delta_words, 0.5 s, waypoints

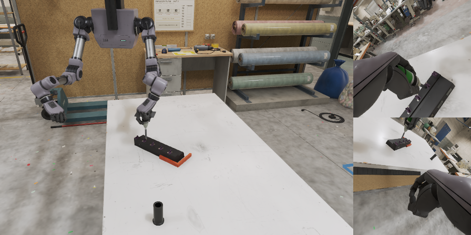R -663 686 1265, 0 100 0, 85 0 -52, 0, tips 15 41 108, 21 50 110, 5 43 70, -11 41 62, -27 38 56. L -167 646 1235, 6 100 5, 84 -8 54, 27, tips 14 -25 124, 22 -67 125, 5 -68 125, -12 -43 56, -28 -40 51. Base. Camera 831, 1 45 89, 100 -2 0

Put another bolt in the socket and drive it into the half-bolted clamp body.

R near 1 open 1t500502499i500498499m500501499r500500500l500500500 L down 5 near 1 close 15t503471490i500516495m499515493r500501500l500501501 B500500500
